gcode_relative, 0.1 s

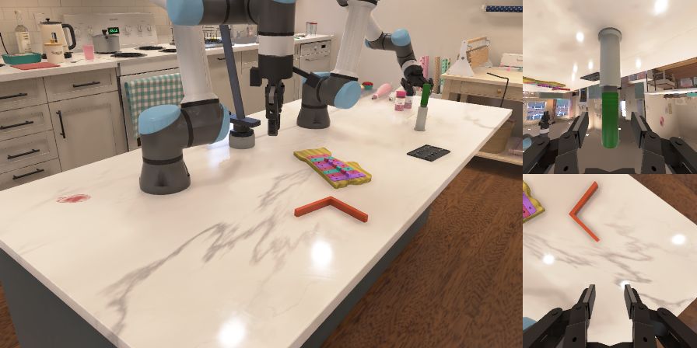R 449 -400 262, 0 0 -100, 50 -86 0, 42. L 428 689 158, 58 -70 -42, 77 64 0, 60. Camera 979 -1115 516, -57 72 -39, 78 62 1

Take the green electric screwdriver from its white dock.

T2 G91 G1 X5.2 Y-6.7 Z-3.7
